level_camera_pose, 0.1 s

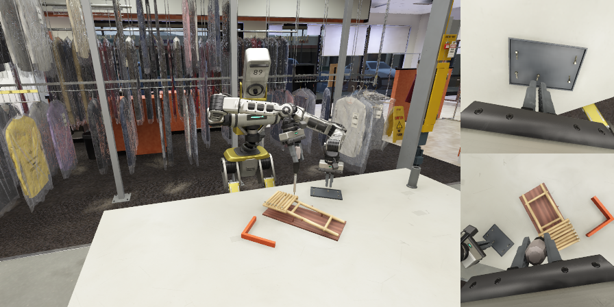R 281 388 1007, 25 92 -30, -78 1 -63, 27. L 490 592 1163, 0 100 0, -92 0 40, 7. Base. Camera 630, -1 34 94, 100 2 0
R570597502525592470422501437027 L623648541500600500408500540007 B500500500

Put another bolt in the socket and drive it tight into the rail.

R570598502525592470422500437000 L622653541500600500408500540008
